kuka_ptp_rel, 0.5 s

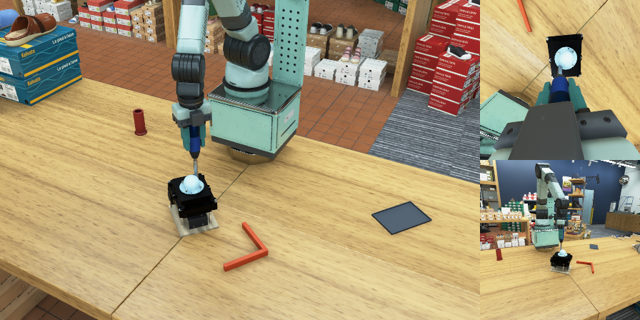R joints 14 22 24 122 -14 39 -36, 389 13 252, 0 0 -100, 82 -58 0, 33. Camera 1320 670 973, -72 -40 -57, -48 88 0

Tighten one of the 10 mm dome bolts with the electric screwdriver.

PTP_REL {A1 -0.14, A2 0.25, A3 -0.13, A4 0.07, A5 -0.18, A6 -0.31, A7 0.17}
GRIP(0.2)
